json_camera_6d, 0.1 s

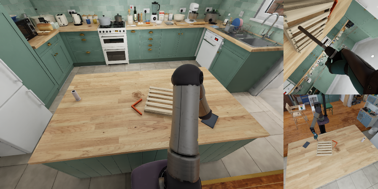R 334 -18 825, 40 -56 72, -91 -17 37, 0, tips 35 64 103, 20 38 67, 5 37 67, -10 33 62, -22 31 60. Base. Camera 808, 0 -71 -71
{"arm": {"position": [0.334, -0.018, 0.825], "rotation": [0.087, 0.809, 0.582, -0.912, -0.170, 0.373], "gripper": 0.000, "thumb": [0.035, 0.064, 0.103], "index": [0.020, 0.038, 0.067], "middle": [0.005, 0.037, 0.067], "ring": [-0.010, 0.033, 0.062], "little": [-0.022, 0.031, 0.060]}, "base": [0.000, 0.000, 0.000]}

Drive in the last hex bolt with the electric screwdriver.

{"arm": {"position": [0.339, -0.004, 0.837], "rotation": [0.086, 0.812, 0.577, -0.913, -0.168, 0.373], "gripper": 0.000, "thumb": [0.034, 0.066, 0.102], "index": [0.020, 0.046, 0.059], "middle": [0.005, 0.043, 0.057], "ring": [-0.011, 0.044, 0.054], "little": [-0.022, 0.041, 0.048]}, "base": [0.000, 0.000, 0.000]}
